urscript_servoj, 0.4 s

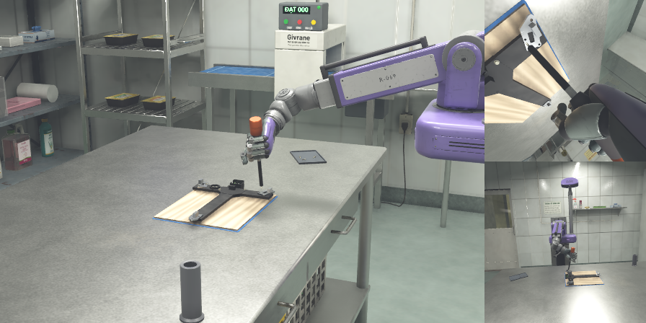R joints 4 72 34 64 -70 153, 627 147 146, 77 58 -25, -62 61 -50, 0, tips 36 65 102, 19 31 74, 6 28 74, -8 26 70, -20 27 70. Torso joints 684. Base. Camera -70 1789 652, 37 -89 -28, -92 -38 -1
servoj([0.0611, 1.2528, 0.034, 1.1161, -1.2159, 2.6693])
rq_move(255)
set_thumb([0.036, 0.065, 0.102])
set_index([0.019, 0.031, 0.074])
set_middle([0.006, 0.028, 0.074])
set_ring([-0.008, 0.026, 0.070])
set_little([-0.020, 0.027, 0.070])
set_torso([0.684])
set_base([0.000, 0.000, 0.0000])

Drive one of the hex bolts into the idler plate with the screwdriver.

servoj([0.0613, 1.2511, 0.035, 1.1113, -1.2191, 2.6707])
set_thumb([0.034, 0.067, 0.100])
set_index([0.019, 0.030, 0.069])
set_middle([0.006, 0.028, 0.072])
set_ring([-0.009, 0.029, 0.054])
set_little([-0.017, 0.028, 0.053])
